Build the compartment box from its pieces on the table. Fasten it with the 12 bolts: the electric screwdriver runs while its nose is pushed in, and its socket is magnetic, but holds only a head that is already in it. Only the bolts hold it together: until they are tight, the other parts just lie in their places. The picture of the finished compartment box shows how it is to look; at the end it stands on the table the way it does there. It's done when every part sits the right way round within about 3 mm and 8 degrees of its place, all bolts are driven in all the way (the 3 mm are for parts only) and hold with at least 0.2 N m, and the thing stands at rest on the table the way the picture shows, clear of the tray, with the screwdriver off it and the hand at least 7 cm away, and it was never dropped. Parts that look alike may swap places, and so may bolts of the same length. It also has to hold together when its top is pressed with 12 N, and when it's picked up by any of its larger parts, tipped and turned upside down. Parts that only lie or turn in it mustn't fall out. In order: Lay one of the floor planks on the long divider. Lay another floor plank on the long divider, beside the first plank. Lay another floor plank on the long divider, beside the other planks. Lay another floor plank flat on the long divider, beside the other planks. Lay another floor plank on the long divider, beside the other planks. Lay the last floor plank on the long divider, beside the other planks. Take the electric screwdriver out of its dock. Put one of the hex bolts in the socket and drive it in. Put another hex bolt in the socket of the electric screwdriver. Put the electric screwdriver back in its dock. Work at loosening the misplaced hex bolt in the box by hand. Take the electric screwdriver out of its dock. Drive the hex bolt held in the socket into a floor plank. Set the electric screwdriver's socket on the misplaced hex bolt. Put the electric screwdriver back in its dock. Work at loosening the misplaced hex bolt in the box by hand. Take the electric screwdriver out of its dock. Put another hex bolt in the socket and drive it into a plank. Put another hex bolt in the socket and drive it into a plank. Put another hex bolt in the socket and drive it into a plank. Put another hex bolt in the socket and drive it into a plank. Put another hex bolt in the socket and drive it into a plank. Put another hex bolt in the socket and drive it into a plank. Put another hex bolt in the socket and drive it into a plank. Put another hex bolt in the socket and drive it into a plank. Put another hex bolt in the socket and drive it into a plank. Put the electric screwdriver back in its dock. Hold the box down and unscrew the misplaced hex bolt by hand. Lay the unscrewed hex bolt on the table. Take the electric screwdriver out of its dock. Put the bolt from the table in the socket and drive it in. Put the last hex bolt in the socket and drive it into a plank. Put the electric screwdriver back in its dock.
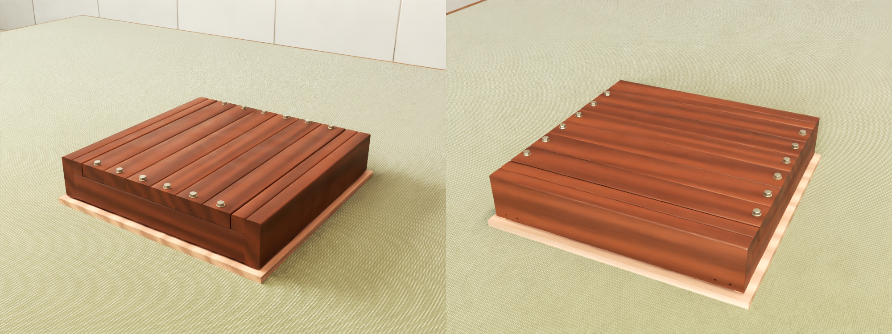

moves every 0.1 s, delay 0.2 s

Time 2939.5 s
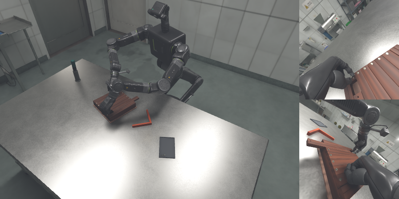C544 R434760532500593464496464407000t534568598i521543563m505540564r490538559l478537555e418716648 L427753479500600500576500565000t508460624i523449625m507455569r490458562l479460556e520722513

Lt507493498
Li498506497
Lt506492497i498507497
Li498507497
Lt503491496
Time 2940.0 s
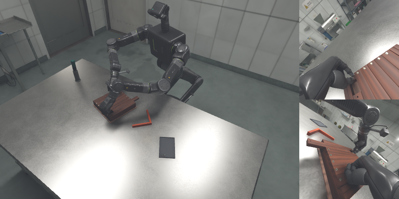C544 R434760532500593464496464407000t534568598i521543563m505540564r490538559l478537555e418716648 L427754480500600500576500565000t514462625i520449625m507455569r490458562l479460556e520722513

Rt498489509
Lt497504501i499496501
Lt497508501i499494501
Lt497509501i499493501
Lt496505500i501495500
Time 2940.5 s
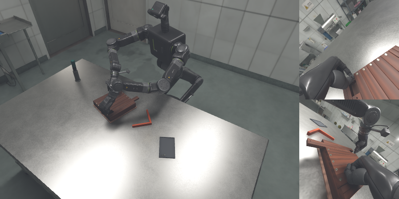C544 R434760532500593464496464407000t534568598i521543563m505540564r490538559l478537555e418716648 L426753480500600500576500565000t519459623i517449625m507455569r490458562l479460556e520722514

Lt493502500i504498500
Lt491498500i508502500
Lt491495500i508504500
Lt495494500i504505500
Lt501493500i499507499
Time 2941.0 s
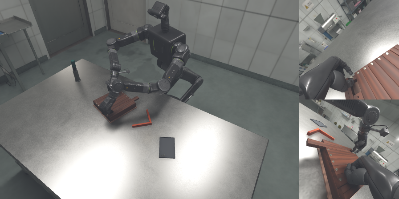C544 R434760532500593464496464407000t534568598i521543563m505540564r490538559l478537555e418716648 L427753479500600500576500565003t511467624i521442626m507455569r490458562l479460556e520722513

Lt506491498i496510497
Lt508491498i496510497
Lt508495499i497505499
L500499500t508495499i498504498
Lt508494498i498505497
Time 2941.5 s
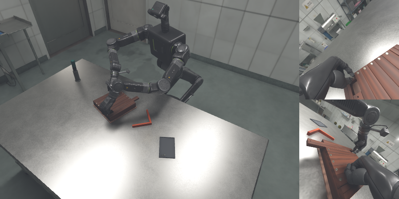C544 R434760532500593464496464407000t534568598i521543563m505540564r490538559l478537555e418716648 L427754479500600500576500565000t508460624i523450625m507455569r490458562l479460556e520722513

Li498505497
Lt505492497
Lt503492497i498505498
Li498505498
Lt501494497
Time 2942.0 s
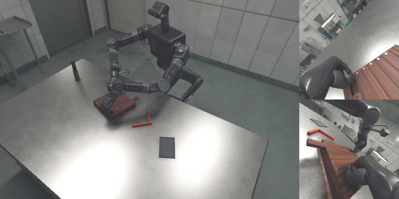C544 R434760532500593464496464407000t534568598i521543563m505540564r490538559l478537555e418716648 L426754480500600500576500565000t517461624i520450624m507455569r490458562l479460556e520722514

Lt500494497
Lt497506501i499495501
Lt497509501i499492501
Li500492501
Lt495504500i503496500
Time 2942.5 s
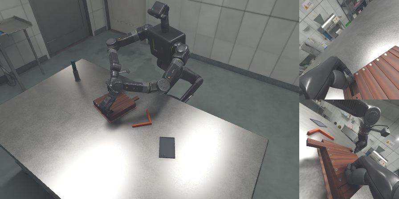C544 R434760532500593464496464407000t534568598i521543563m505540564r490538559l478537555e418716648 L426753480500600500576500565000t519459623i517449625m507455569r490458562l479460556e520722514

Lt492500500i507500500
Lt490496500i508504500
Lt493494500i506505500
Lt499494499i501506499
Lt505492499i497508498
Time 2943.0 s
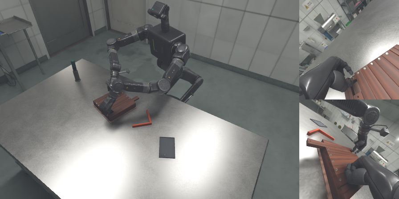C544 R434760532500593464496464407000t534568598i521543563m505540564r490538559l478537555e418716648 L427753479500600500576500565002t509466624i523443625m507455569r490458562l479460556e520722513

Lt507491498i495510497
Lt508494499i496507498
hold
Lt507494499
Lt507493498i498505498
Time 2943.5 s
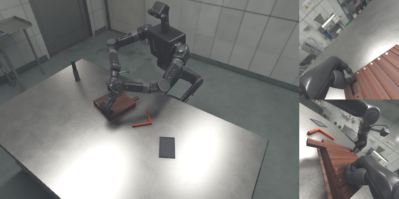C544 R434760532500593464496464407000t534568598i521543563m505540564r490538559l478537555e418716648 L427753480500600500576500565000t509461624i522450625m507455569r490458562l479460556e520722513

Lt506492497i498506497
Li498506497
Lt502492497
Lt501493497i499504498
hold
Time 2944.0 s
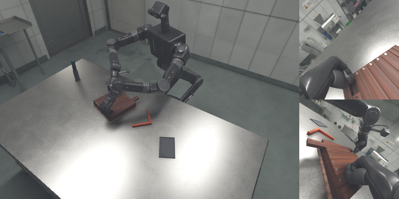C544 R434760532500593464496464407000t534568598i521543563m505540564r490538559l478537555e418716648 L426754480500600500576500565000t518460624i519451624m507455569r490458562l479460556e520722514

Lt497504500i498495501
Lt497508501i498492501
Lt498508501i499492501
Lt496505500i501496500
Lt493501500i505499500
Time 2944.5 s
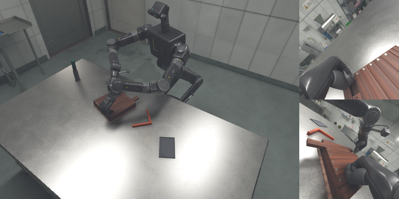C544 R434760532500593464496464407000t534568598i521543563m505540564r490538559l478537555e418716647 L426753480500600500576500565000t517463624i516446625m507455569r490458562l479460556e520722513

Lt491497500i508502500
Lt492495500i508504500
Lt497494500i504505500
Lt503493499i499507499
Lt506491499i495510498
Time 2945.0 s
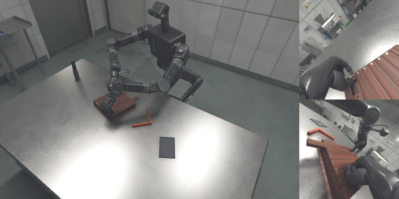C544 R434760532500593464496464407000t534568598i521543563m505540564r490538559l478537555e418716648 L427753479500600500576500565000t507465624i524444625m507455569r490458562l479460556e520722513

Lt507491498i495510497
Rt497488509 Lt508494499i497505498
hold
Lt508494498
Lt507492497i498506497
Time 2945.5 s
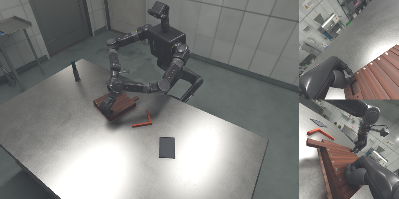C544 R434760532500593464496464407000t534568598i521543563m505540564r490538559l478537555e418716648 L427754480500600500576500565000t509461624i521450625m507455569r490458562l479460556e520722513

hold
Lt503491497i498505498
Lt501493497
Lt501493497
Li500505498
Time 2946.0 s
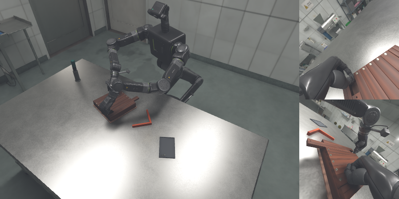C544 R434760532500593464496464407000t534568598i521543563m505540564r490538559l478537555e418716647 L426754480500600500576500565000t518460624i519451624m507455569r490458562l479460556e520722514

Lt497506501i498494501
Rt498489510 Lt497509501i498491501
Lt496508501i499492501
L501499499t494503500i503497500
Lt491499500i507501500
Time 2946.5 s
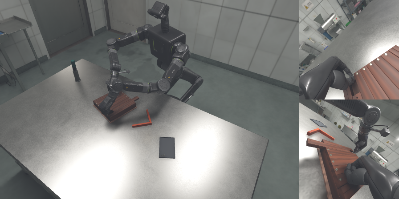C544 R434760532500593464496464407000t534568598i521543563m505540564r490538559l478537555e418716647 L426753480500600500576500565000t518462624i517447625m507455569r490458562l479460556e520722513

Lt491496500i509504500
Lt495495500i506505500
Lt501493499i501506499
Lt505491499i496509498
Rt498489509 Lt508491498i495510497
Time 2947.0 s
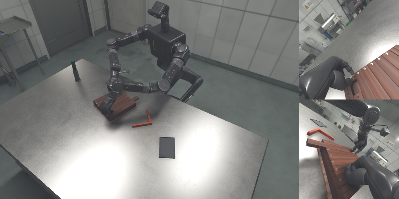C544 R434760532500593464496464407000t534568598i521543563m505540564r490538559l478537555e418716648 L427753479500600500576500565000t507464624i526445626m507455569r490458562l479460556e520722513

Lt508494499i496507498
hold
Lt508494498
Li498505497
Lt506492497
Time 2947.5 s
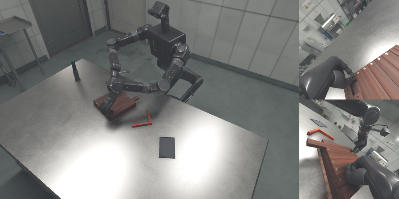C544 R434760532500593464496464407000t534568598i521543563m505540564r490538559l478537555e418716648 L427753480500600500576500565000t510461624i521449625m507455569r490458562l479460556e520722513

Lt504491497i498505498
Lt502492497i498503499
hold
hold
Rt498488509 Lt499504500i499493501
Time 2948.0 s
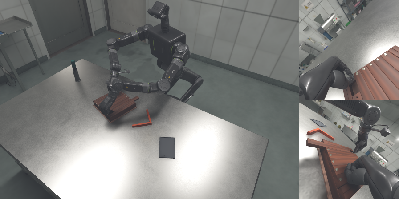C544 R434760532500593464496464407000t534568598i521543563m505540564r490538559l478537555e418716647 L426753480500600500576500565000t517460624i518452624m507455569r490458562l479460556e520722514

Lt499507500i499490501
Lt499507500i499491501
Lt496504500i501495501
Lt493500500i506500500
Lt490497500i508503500
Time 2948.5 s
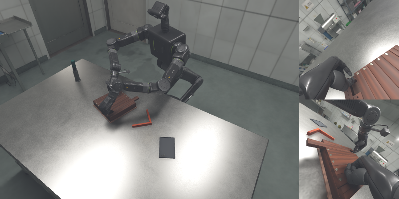C544 R434760532500593464496464407000t534568598i521543563m505540564r490538559l478537555e418716648 L426753480500600500576500565000t517465624i517444625m507455569r490458562l479460556e520722513

Lt492495500i507505500
Lt498494500i503505500
Lt504492499i498508498
Lt507490498i495510497
Lt509494499i496507498
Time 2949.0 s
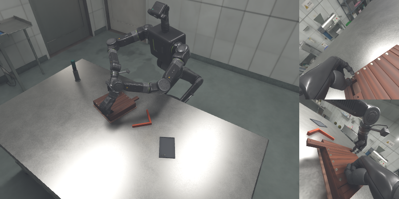C544 R434760532500593464496464407000t534568598i521543563m505540564r490538559l478537555e418716648 L427753479500600500576500565000t507463624i526446626m507455569r490458562l479460556e520722513

hold
Li498504498
Lt507493498i498505498
Lt506492497i498505497
Li498505498
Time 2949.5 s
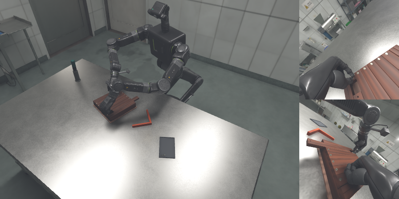C544 R434760532500593464496464407000t534568598i521543563m505540564r490538559l478537555e418716648 L427753480500600500576500565000t512462625i521450625m507455569r490458562l479460556e520722513

Lt501492497i498504498
Lt501493497
hold
Lt498504500i499495501
Lt498507500i499493501
Rt498488510 Lt498508501i499491501
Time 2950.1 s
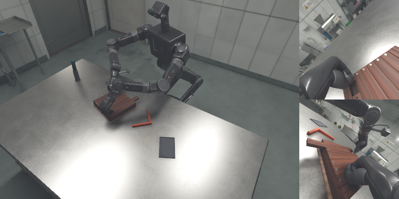C544 R434760532500593464495464407000t534568598i521543563m505540564r490538559l478537555e418716647 L426753480500600500576500565000t518459623i517451624m507455569r490458562l479460556e520722514

Lt497505500i500495500
Lt494502500i504498500
Lt491498500i508502500
Lt491495500i508504500
Lt495494500i504505500
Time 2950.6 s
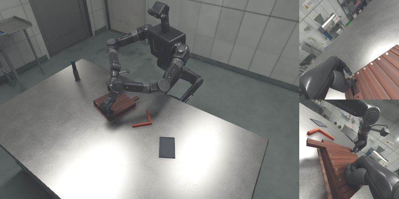C544 R434760532500593464496464407000t534568598i521543563m505540564r490538559l478537555e418716648 L427753479500600500576500565004t514467623i518442625m507455569r490458562l479460556e520722513

Lt501493499i499507499
Lt506491499i496509498
Lt508491498i496510497
Lt508495500i497505499
Lt508495499
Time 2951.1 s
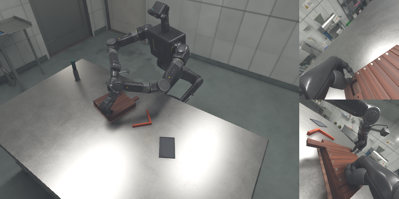C544 R434760532500593464496464407000t534568598i521543563m505540564r490538559l478537555e418716648 L427753479500600500576500565000t508460623i523449625m507455569r490458562l479460556e520722513

Li498504498
Lt506493498
Lt505492497
Lt503492497i499504498
hold
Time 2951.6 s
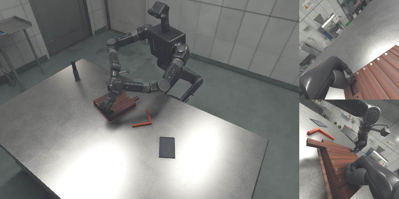C544 R434760532500593464496464407000t534568598i521543563m505540564r490538559l478537555e418716647 L426753480500600500576500565000t514462625i520451625m507455569r490458562l479460556e520722513

Lt501493497
Li499503499
Lt498495498i500502499
Lt495502500i500496500
Lt493508501i501492501
Lt494507500i500491501
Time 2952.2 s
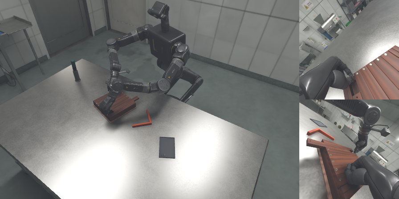C544 R434760532500593464495464407000t534568598i521543563m505540564r490538559l478537555e418716647 L426753480500600500576500565000t518459623i519451624m507455569r490458562l479460556e520722513

Lt498504500
Lt501502500i498497501
Rt497488509 Lt503501500
Lt499500500i500501500
Lt500499500i499500499m500501502r500501501
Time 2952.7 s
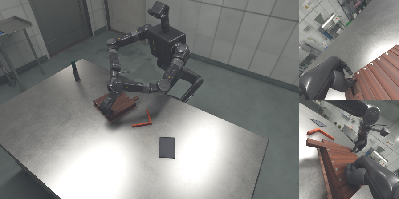C544 R434760532500593464496464407000t534568598i521543563m505540564r490538559l478537555e418716648 L427753479500600500576500565004t513467624i519442625m507455569r490458562l479460556e520722513

Lt501499501i498499500m500501504r499500502l500501503
Lm500501504r499500502l500502503
Lt502501500i499498500r500500502l500501503
Lt501501500
Lm500500501r500501501
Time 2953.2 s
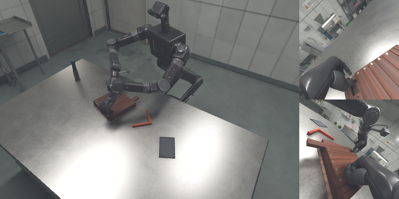C544 R434760532500593464496464407000t534568598i521543563m505540564r490538559l478537555e418716648 L427753479500600500576500565003t514466624i516441625m507456572r490458563l479461557e520722513

Lr500501501
Rt498489510
hold
hold
hold
hold
hold
hold
hold
hold
hold
hold
hold
hold
hold
hold
hold
Rt498489509
hold
hold
hold
hold
hold
hold
hold
Rt498488509
hold
hold
hold
hold
hold
hold
hold
hold
hold
hold
hold
hold
hold
hold
hold
hold
hold
hold
hold
hold
hold
hold
Rt499489510
hold
hold
hold
Rt498488509
hold
hold
hold
hold
hold
hold
hold
hold
hold
hold
hold
hold
hold
hold
hold
Rt498487510
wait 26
Rt497487510
hold
hold
L500499500
L500495500
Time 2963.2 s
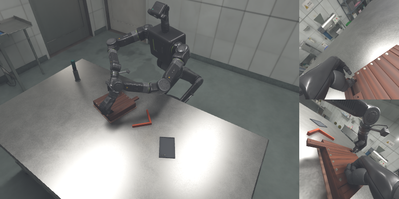C544 R434760532500593464496464407000t534568598i521543563m505540564r490538559l478537555e418716648 L427753479500600500576500565005t515467624i516439625m507456574r490459566l479461559e520722513

L500490500
Rt498487510 L501482501500501500500
L503477503500503500500t500496500i500502501
L506475506500506500500t500495500i500503501
L510479510500509500500t500498500i500503500
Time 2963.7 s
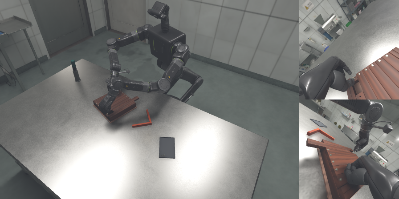C544 R434760532500593464496464407000t534568598i521543563m505540564r490538559l478537555e418716648 L427748480500600500577500564005t515467624i516439625m507456574r490459566l479461559e520721513

L516487514500514500500t500494498i501506498m500500499
L521493517500517499500t500499500i500502500m499500500
L523497519500519499500
L523498520500520500500e527505490
L523500520501520500500
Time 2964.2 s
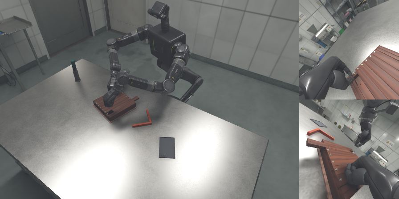C544 R434760532500593464496464407000t534568598i521543563m505540564r490538559l478537555e418716648 L434741486500600499589500546000t515462624i516444626m506456574r490459566l479461559e527721509

L524499519501519500500
L523499520501519500500m501500500
L524500521500520500500
L523501521500520499500
L523501521501520499500
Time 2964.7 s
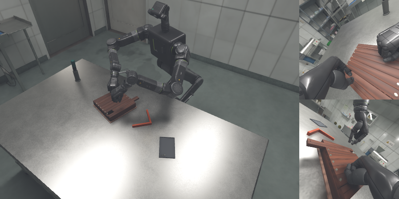C544 R434759532500593464496464407000t534568598i521543563m505540564r490538559l478537555e418716648 L446740497500600499599500513000t515463625i516444626m506456574r490459566l479461559e540723505

L523501521501520499500
L523500520501520500500
L523500519501519500500
L522500519500519500500
L523500520500520499500
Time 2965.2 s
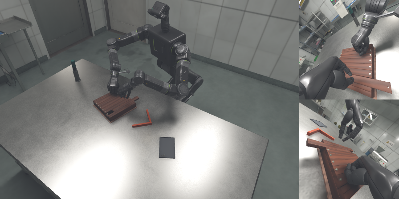C544 R434759532500593464496464407000t534568598i521543563m505540564r490538559l478537555e418716648 L458741508500600499597500477000t515463625i516444626m507456574r490459566l479461559e551725504

L523500520500520499500
L523500520501519499500
L522500521501519500500
L522500520501519500500
L520502519500518499500
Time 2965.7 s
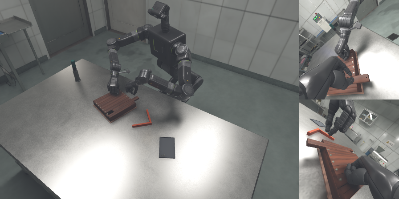C544 R434759532500593464496464407000t534568598i521543563m505540564r490538559l478537555e418716648 L470741518499600499584500445000t515463625i516444626m507456574r490459566l479461559e558726503

L517506516500516499500
L513511513500512499500
L508516507501507500500
Rt499487510 L503518503501503500500
L500516500
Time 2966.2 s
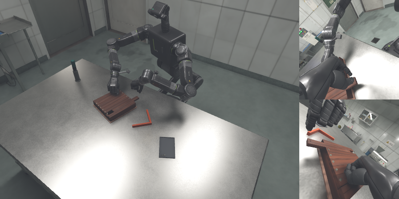C544 R434759532500593464496464407000t534568598i521543563m505540564r490538559l478537555e418716648 L479744527499600499566499425000t515463625i516444626m507456574r490459566l479461559e563727504

L499511499
L500506499
hold
hold
hold
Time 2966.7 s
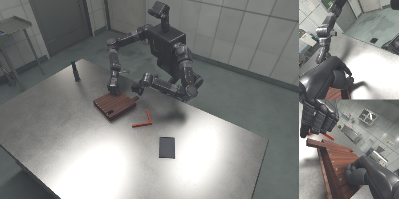C544 R434759532500593464496464407000t534568598i521543563m505540564r490538559l478537555e418716648 L480750527499600500565500424000t515463625i516444626m507456574r490459566l479461559e565729505

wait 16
L499500501
L498504501
L497508502500499499500
L496511502500498499500
L495510501500498499500
L494507499
L492503496
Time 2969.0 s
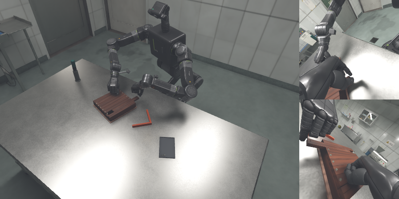C544 R434759532500593464496464407000t534568598i521543563m505540564r490538559l478537555e418716648 L479753527500600499566500425000t515463625i516444626m507456574r490459566l479461559e565731506

L492501494
L492500494
L492499494
L491499493
L491500493
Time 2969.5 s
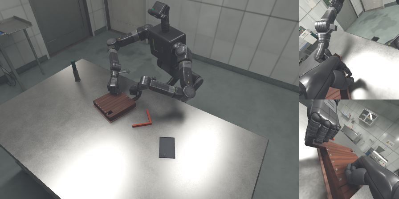C544 R434760532500593464496464407000t534568598i521543563m505540564r490538559l478537555e418716648 L475755525500600499566499425000t515463625i516444626m507456574r490459566l479461559e562731506

L491500493
L492500495
L494500496
L495500496
L496499496
